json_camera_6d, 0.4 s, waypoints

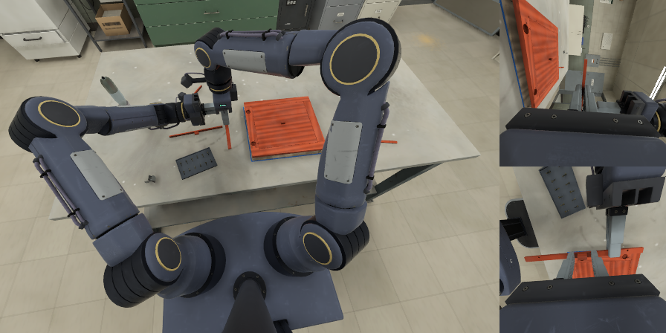R -82 -167 635, 0 46 89, -16 -88 45, 32. L -97 -211 676, 99 -14 7, -1 -46 -89, 4. Base. Camera 689, 0 -45 -89
{"right": {"position": [-0.082, -0.167, 0.635], "rotation": [-0.988, 0.140, -0.069, -0.156, -0.878, 0.453], "gripper": 0.032}, "left": {"position": [-0.097, -0.211, 0.676], "rotation": [-0.156, -0.879, 0.451, -0.005, -0.456, -0.890], "gripper": 0.004}, "base": [0.000, 0.000, 0.000]}

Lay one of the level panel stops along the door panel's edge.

{"right": {"position": [-0.082, -0.167, 0.635], "rotation": [-0.988, 0.140, -0.068, -0.156, -0.877, 0.454], "gripper": 0.000}, "left": {"position": [-0.097, -0.211, 0.676], "rotation": [-0.156, -0.879, 0.451, -0.005, -0.456, -0.890], "gripper": 0.000}, "base": [0.000, 0.000, 0.000]}
